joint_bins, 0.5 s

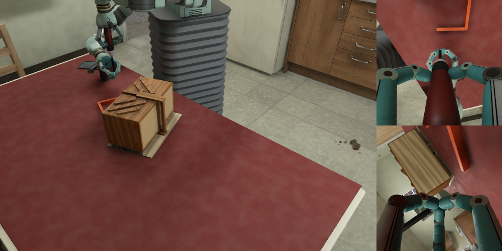R joints 54 13 -80 68 -61 56 -45, 461 157 110, -23 92 -31, -80 -36 -48, 0, tips 0 -8 132, 7 4 132, -7 4 132. L joints 103 36 -99 111 -114 103 75, 457 154 269, 0 2 -100, 84 55 1, 27, tips 0 24 132, 17 -11 131, -17 -11 131. Torso joints 400. Base. Camera 627 1545 835, -29 -74 -61, -93 38 -1

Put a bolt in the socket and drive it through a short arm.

129 128 127 128 128 128 130 0 128 128 128 127 128 128 129 129 127 135 128 127 127 134 129 99 22 128 128 128 128 128 128 128 128 128 128 128 128 128
